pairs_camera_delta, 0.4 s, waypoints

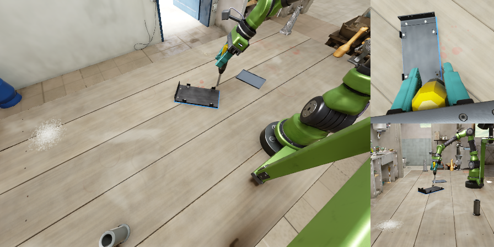R 146 -269 568, -47 41 78, 12 -85 52, 36. Camera 531, 0 -52 -85

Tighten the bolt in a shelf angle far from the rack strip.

position x=-12 y=+7 z=+14 rotation rx=+0.0 ry=+0.1 rz=+0.0 grip=-10
